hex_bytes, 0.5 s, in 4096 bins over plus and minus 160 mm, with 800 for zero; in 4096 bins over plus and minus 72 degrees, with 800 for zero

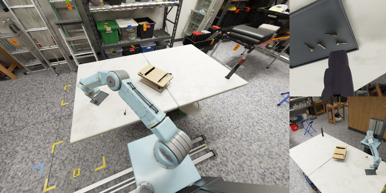R -445 664 505, -17 98 13, -61 0 -80, 0. Base. Camera 709, 0 78 62, 100 0 0

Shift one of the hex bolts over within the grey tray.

80A7FB859800800800FFF800800800
